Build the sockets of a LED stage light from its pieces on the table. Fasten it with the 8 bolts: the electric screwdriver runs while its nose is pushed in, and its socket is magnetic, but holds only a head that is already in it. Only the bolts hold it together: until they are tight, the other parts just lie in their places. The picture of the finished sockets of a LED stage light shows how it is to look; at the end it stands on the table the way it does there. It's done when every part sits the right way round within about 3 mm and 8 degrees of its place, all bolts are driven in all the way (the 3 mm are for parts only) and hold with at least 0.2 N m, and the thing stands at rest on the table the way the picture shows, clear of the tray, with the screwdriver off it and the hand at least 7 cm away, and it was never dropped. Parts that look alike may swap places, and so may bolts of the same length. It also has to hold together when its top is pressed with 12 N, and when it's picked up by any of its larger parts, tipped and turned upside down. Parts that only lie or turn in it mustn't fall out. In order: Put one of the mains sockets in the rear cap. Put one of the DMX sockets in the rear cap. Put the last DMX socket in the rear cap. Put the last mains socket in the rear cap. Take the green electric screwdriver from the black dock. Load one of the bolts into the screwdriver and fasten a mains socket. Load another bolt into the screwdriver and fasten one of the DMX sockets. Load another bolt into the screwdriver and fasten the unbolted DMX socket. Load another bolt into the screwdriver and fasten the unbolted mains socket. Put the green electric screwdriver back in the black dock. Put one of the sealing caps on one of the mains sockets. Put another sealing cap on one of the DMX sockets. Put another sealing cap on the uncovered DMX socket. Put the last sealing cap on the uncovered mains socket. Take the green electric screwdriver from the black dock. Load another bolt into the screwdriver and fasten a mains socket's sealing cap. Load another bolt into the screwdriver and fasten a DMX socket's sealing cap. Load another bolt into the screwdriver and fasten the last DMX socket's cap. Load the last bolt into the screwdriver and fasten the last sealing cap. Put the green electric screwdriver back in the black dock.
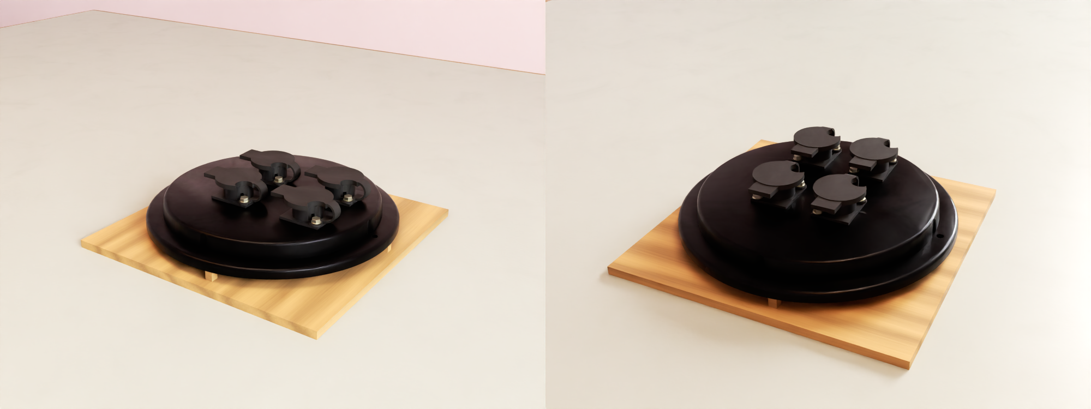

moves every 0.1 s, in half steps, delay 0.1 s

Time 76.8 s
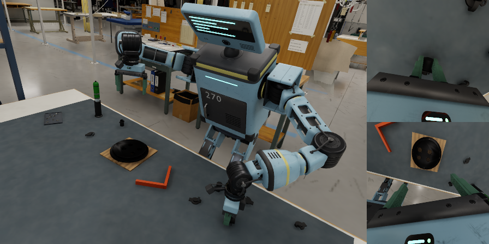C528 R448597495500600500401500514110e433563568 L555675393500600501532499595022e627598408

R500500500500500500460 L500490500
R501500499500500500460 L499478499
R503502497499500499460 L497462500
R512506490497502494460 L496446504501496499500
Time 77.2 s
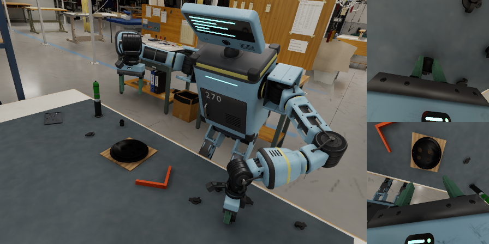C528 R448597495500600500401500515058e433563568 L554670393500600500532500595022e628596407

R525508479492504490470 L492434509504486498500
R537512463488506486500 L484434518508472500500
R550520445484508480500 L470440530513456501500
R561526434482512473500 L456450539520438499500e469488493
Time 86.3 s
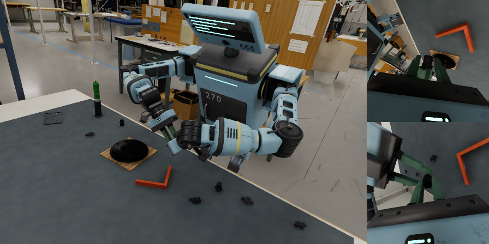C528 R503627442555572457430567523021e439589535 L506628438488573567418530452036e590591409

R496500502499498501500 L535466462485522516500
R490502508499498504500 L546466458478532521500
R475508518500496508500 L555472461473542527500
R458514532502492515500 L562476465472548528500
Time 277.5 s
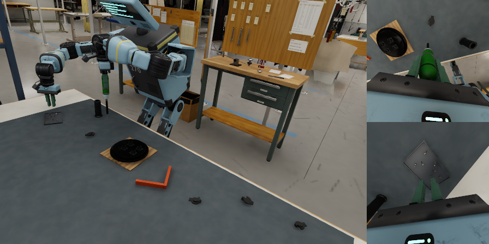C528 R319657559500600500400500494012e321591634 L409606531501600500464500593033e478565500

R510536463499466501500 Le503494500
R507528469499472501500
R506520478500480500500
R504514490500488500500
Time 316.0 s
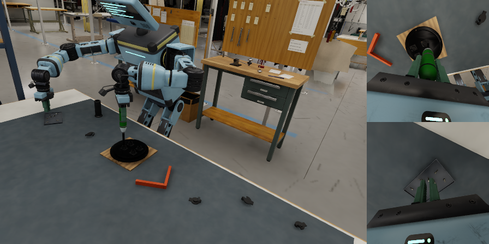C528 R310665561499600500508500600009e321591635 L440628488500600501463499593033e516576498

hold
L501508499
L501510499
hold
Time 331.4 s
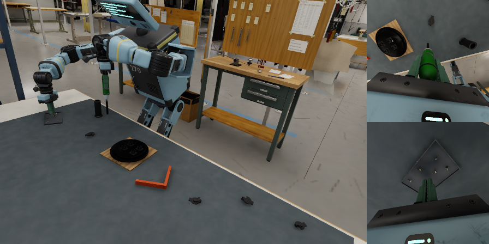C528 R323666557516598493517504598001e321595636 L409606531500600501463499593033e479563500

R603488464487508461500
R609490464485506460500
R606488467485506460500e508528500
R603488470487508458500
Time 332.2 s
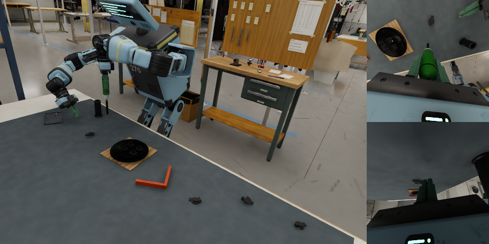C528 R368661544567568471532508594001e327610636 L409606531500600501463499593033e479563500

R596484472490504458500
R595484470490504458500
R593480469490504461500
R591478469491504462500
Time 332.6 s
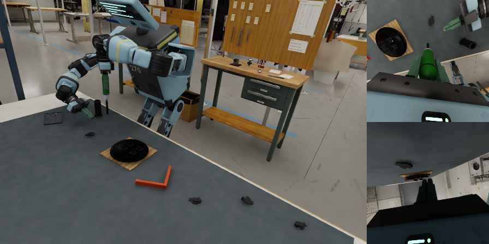C528 R390657537584542465537504593001e334621632 L409606531500600501463500593033e479563500

R581478471493502469500e537540480
R568480476495502476500
R552484482495502485500
R538488488497500492500
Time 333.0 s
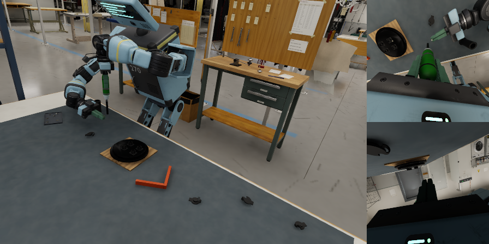C528 R405653532589524462539501592001e342629628 L409606531500600501463499593033e479563500

R524492495498500496500
R514494497
R507496498
hold
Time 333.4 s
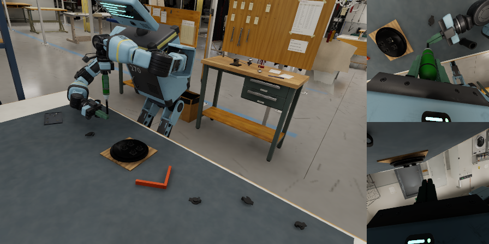C528 R409651531590522462539501592001e343630627 L409606531500600501463499593033e479563500

hold
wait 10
R500498500
R499496499
R497494500
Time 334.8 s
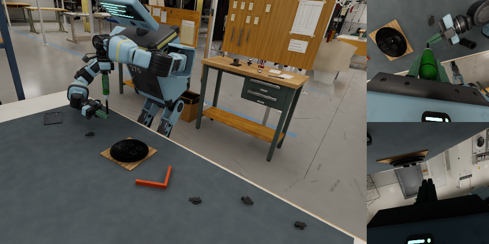C528 R409651531590522462539501592001e343629627 L409606531500600501463499593033e479563500

R499494501
R500492500
R499492499
R499494499
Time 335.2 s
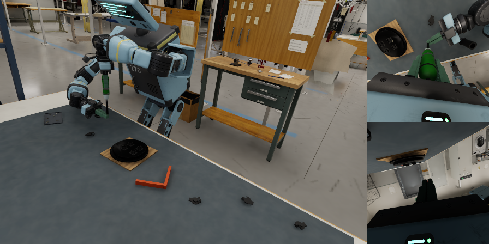C528 R408649531590522462539501592001e342629627 L409606531500600500463500593033e479563500

R500494500
R500498500 L500498500500500500500
R500500500
hold
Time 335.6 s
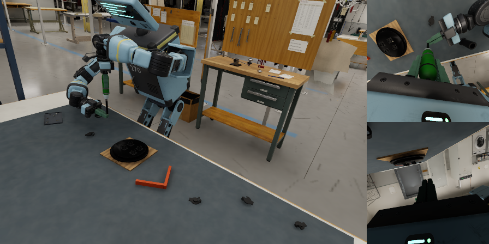C528 R408649531590522462539501592001e342629627 L409606531500600500463500593033e479563500

hold
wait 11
L500498500500502500500
R500498500 L499498499500516500500
L497498497500532500500
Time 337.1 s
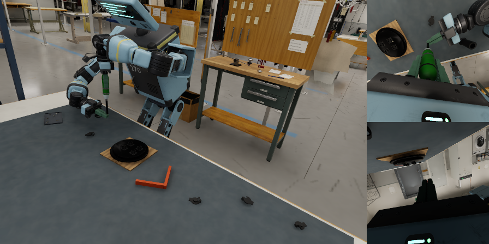C528 R408649531590522462539501592001e342629627 L409606531500600501465499594033e479563500

R500498500 L499498499500540500500
L501498499499542501500
L503498500499542501500
R501500501 L503498503500542500500
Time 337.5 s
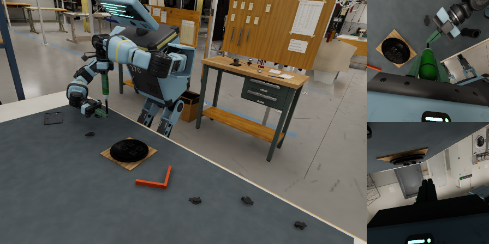C528 R408649530590522462539501592002e342629627 L409606530500600501495499600033e478565500

L499498504500542500500
R500500500 L496498504500542500500e496498502
L494498503500542500500
R501500499 L494498500501542501500
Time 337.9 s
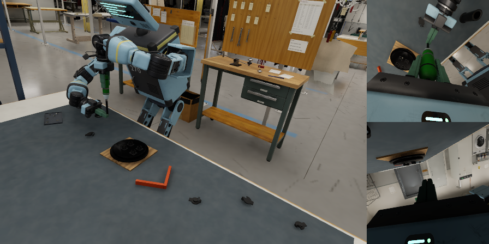C528 R408649531590522462539501592001e342628627 L408606531501600500527500596033e477565500

L496498496501542501500
L498496496501542501500
L501498499501542501500
R501500501 L501498501500540503500
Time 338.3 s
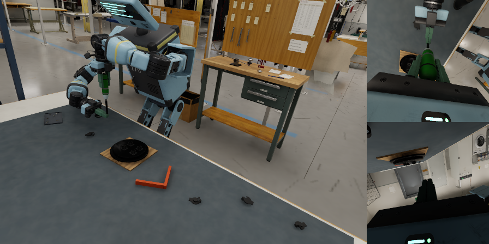C528 R408649530590522462539501592001e343628627 L408606530502600501557498582033e477567500

L500498503500524503500
hold
hold
hold
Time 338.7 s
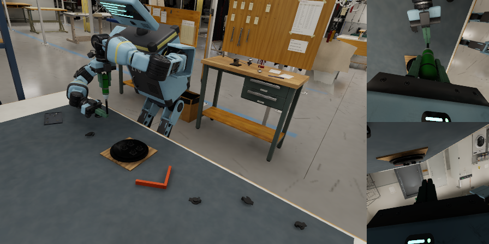C528 R408649531590522462539501592001e343628627 L408606530501600501568499573033e477567500

hold
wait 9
R500498500 L500498500501494501500
L500498500501472501500
R500496500 L500498500499450501500e506490500
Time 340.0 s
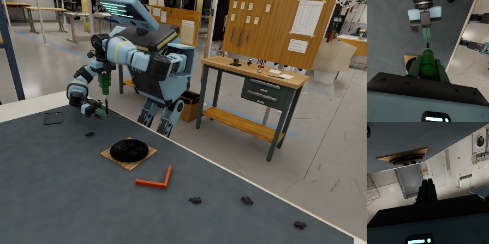C528 R408648531590522462539501592001e342628627 L408606530501600501561499579033e477567500

L501500501499442501500
L501500501500440500500
R500498500 L501502499500440500500
L500500497500442500500e506490500
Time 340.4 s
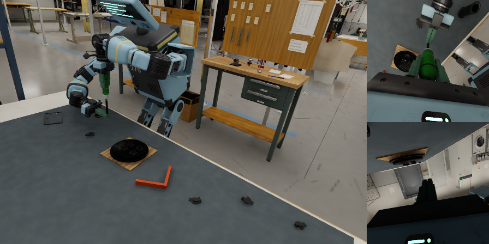C528 R408648531590522462539501592001e342628627 L408605530500600501520499598033e478565500

L500500497500442500500
L500500500499440501500
L500502500499440501500
R500498500 L500502500500450500500
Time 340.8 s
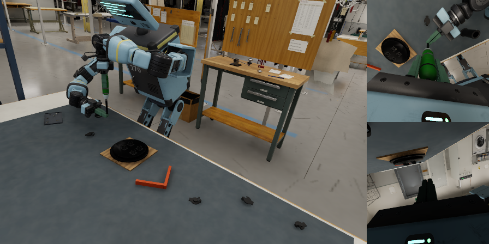C528 R408648531590522462539501592001e342628627 L408605530500600501475499597033e478564500

L501500499500472500500
hold
L500500500
hold
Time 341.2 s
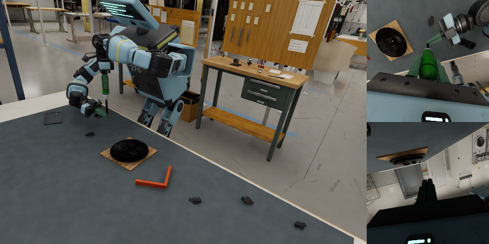C528 R408648530590522462539501592001e342628627 L408605530500600501463499593033e479564500

hold
hold
hold
hold
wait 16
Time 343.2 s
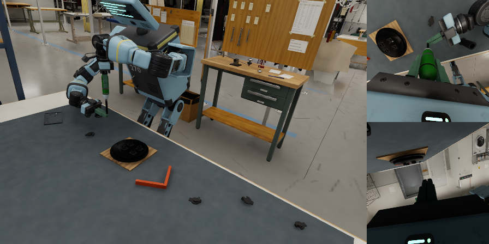C528 R408648530590522462539501592001e342628627 L408606530500600501463499593033e478564500

hold
hold
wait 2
R500502500500500500515
hold
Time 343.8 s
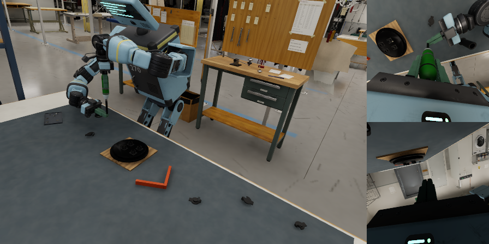C528 R408648530590522462539501592002e343628627 L408606530500600501463499593033e478564500

hold
hold
R497498503
R493498505
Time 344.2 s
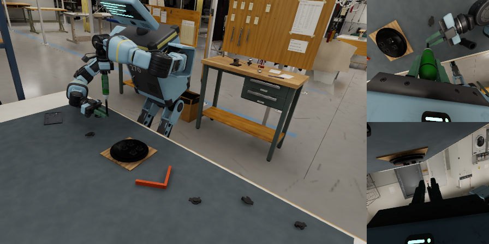C528 R408648530590522462539501592016e342628627 L408606530500600501463499593033e478564500

R482498508
R467496513500500503500 L503496500
R448496518502500507496 L507496495
R432496527502498513500 L515496487
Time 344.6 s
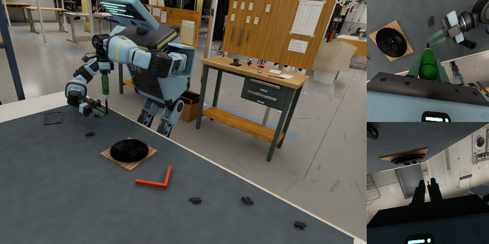C528 R402648533589524462539501592015e339626630 L409606530500600501463499593033e479564500

R419502535504498522500 L529498475e536496493
R411508538506498532500 L545498463
R408514538507496539500 L559502451
R404518537511494545500e457440520 L568514443
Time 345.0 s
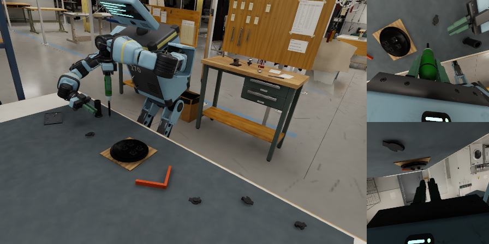C528 R384649540583542464537506593012e330616637 L416605523500600501463499593033e491565498

R400520536512494546500 L571522440
R398518537511492548500 L572524439e586516500
R398516537512492549500 L569522439
R398518540513492548500 L567524442
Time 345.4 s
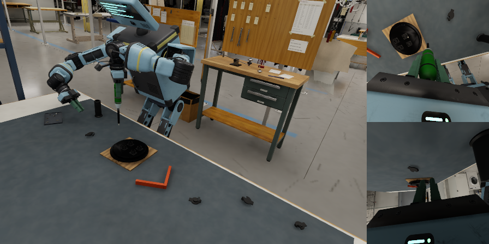C528 R362652548564571472529511595012e323604641 L432610510499600501463499593033e510569498

R398522540515490546500 L559526448
R395516537513490548500 L548524457
R397516536515490549500e486462501 L533524470
R398516534516490547500 L519524482e521508503
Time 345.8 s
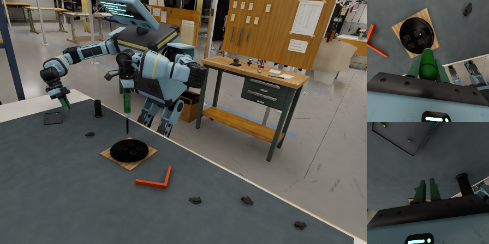C528 R339657557536592484519509598012e320596642 L444616499500600501463499593033e521573500

R404516531516490542500 L510520492
R413516527514490538500e501480493 L503510500
R432518521511492529500 L499504501
R453522516508494521500 L499502501
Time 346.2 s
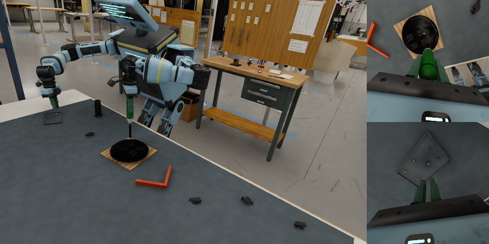C528 R319660564507600497510503599012e319592641 L446620498499600501463499593033e523573500

R472526513506496514500
R486516503
R497512500500500503500
L500498500
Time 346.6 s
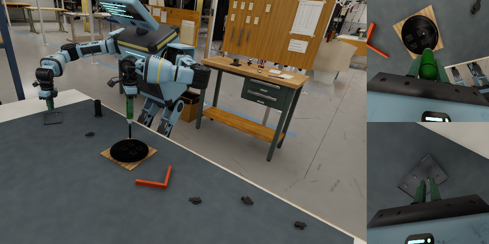C528 R313665566499600500507500600012e320593641 L446621498500600501463499593033e523573500

hold
hold
hold
hold
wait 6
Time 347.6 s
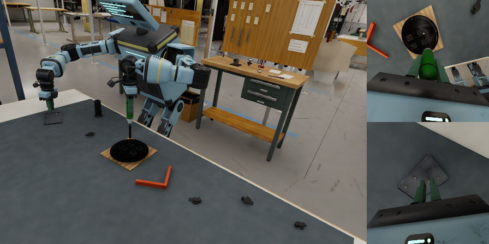C528 R313665565498600500508500600012e320593641 L446621498500600501463499593033e523573500

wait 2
L500502500
L500504500
L500504500
L500502500
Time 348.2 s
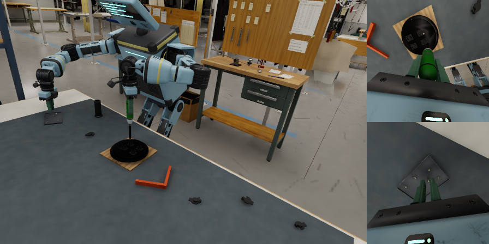C528 R313665565498600500508500600012e320593641 L446622498500600501463499593033e523573500

L501502499
L501504499
L500504500
L500504500
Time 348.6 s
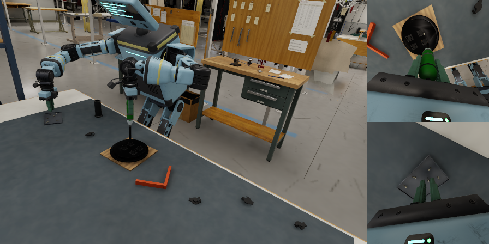C528 R313665565498600500508500600012e320593641 L446623498500600501463499593033e523574500

L500504500
L500504500
L500502500
L499502499
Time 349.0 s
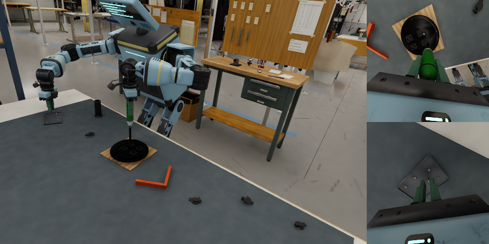C528 R313665565498600500508500600012e320593641 L446624498500600501463499593033e523574500

L499502499
L500504500
L500504500
L501504499
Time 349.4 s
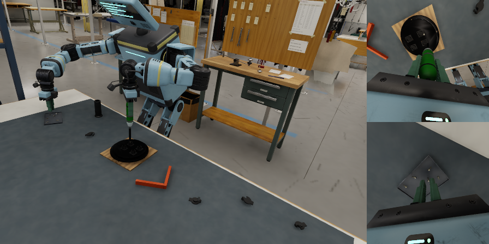C528 R313665565498600500508500600012e320593641 L446625497500600501463499593033e523575500

L501502499
L500502500
L500504500
L500504500
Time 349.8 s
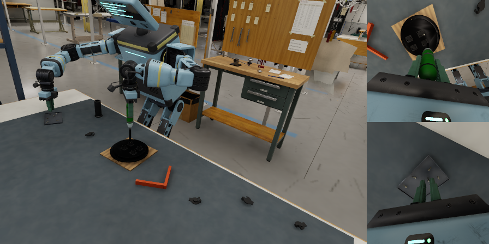C528 R313665565498600500508500600012e320593641 L446626497500600501463499593033e523575500

L500498500
hold
hold
hold
hold
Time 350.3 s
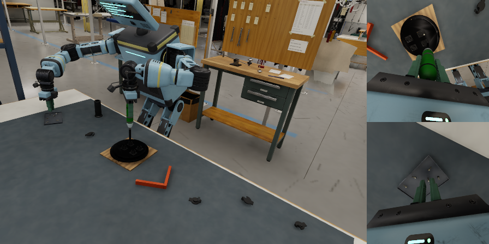C528 R313665565498600500508500600012e320593641 L446626497500600501463499593033e523575500

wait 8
L501498501
L502498504
L502500507
hold
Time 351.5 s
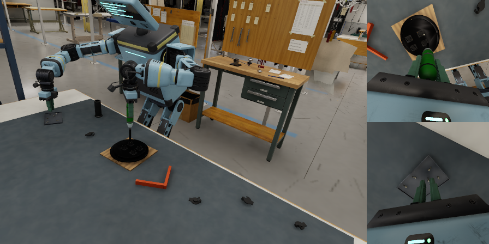C528 R313665565498600500508500600012e320593641 L446626498499600500463500593033e523575500

L500500503
L497500497
L494500495
hold
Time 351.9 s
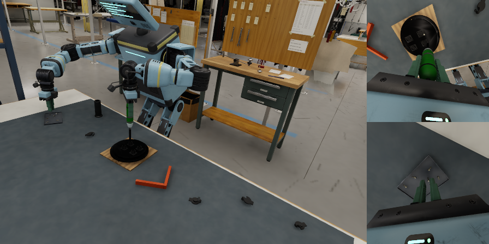C528 R313665565498600500508500600012e320593641 L446626497500600501463499593033e522575500

L499500499
L504500498
L508502497
hold
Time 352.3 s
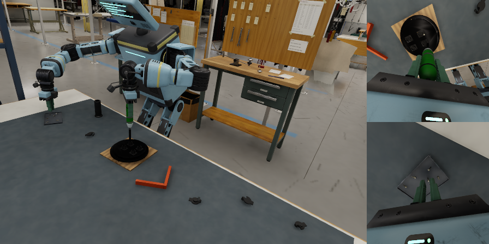C528 R313665566498600500508500600012e320593641 L446626497499600502463498593033e523575500

hold
L497502500
hold
L499502501
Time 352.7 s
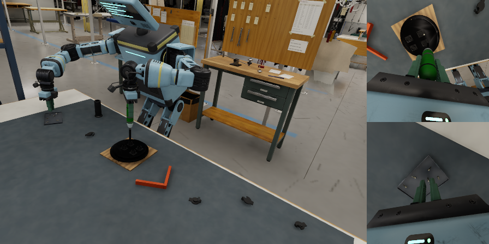C528 R313665566498600500508500600012e320593641 L446626497500600501463499593033e523575500

hold
hold
hold
hold
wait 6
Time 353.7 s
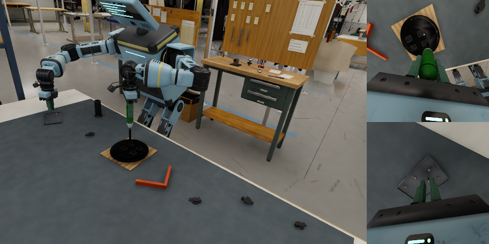C528 R313665566498600500508500600012e320593641 L446626497500600501463499593033e523575500

hold
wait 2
L499504501
hold
L500506503
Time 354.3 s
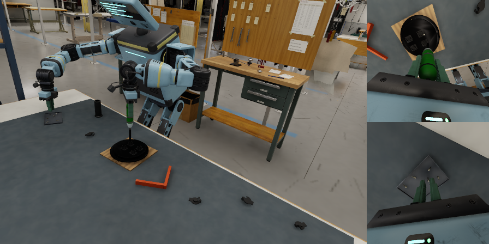C528 R313665566498600500508500600012e320593641 L446627497500600501463499593033e523575500

L501508501
hold
L500506500
hold
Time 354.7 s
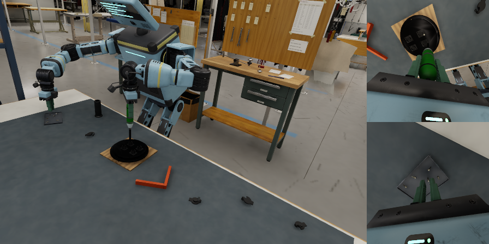C528 R313665566498600500508500600012e320593641 L446627497499600501463499593033e523576500

hold
hold
L499506501
hold
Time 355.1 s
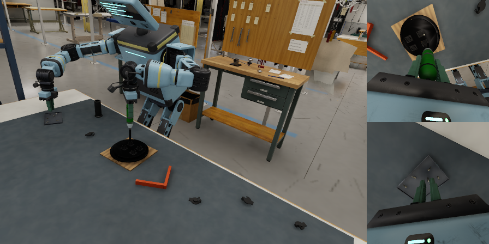C528 R313665566498600500508500600012e320593641 L446627497499600501463499593033e523576500

hold
L500506500
hold
L500506500
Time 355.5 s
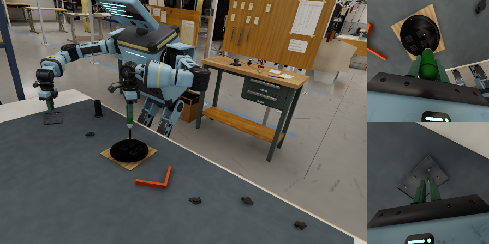C528 R313665566498600500508500600012e320593641 L446627497500600501463499593033e523576500

hold
L500508500
hold
hold
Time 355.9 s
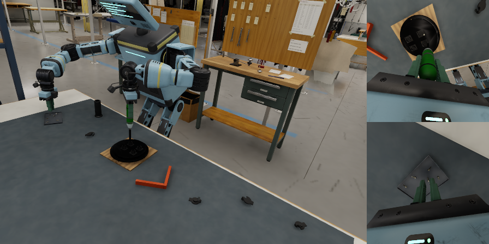C528 R313665566498600500508500600012e320593641 L446627497500600501463499593033e523576500

hold
L499506501
hold
L499508501
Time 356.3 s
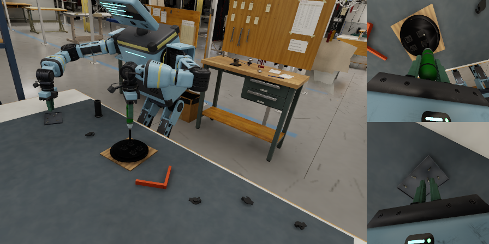C528 R313665566498600500508500600012e320593641 L446628497500600501463499593033e523576500

hold
L499508499
hold
hold
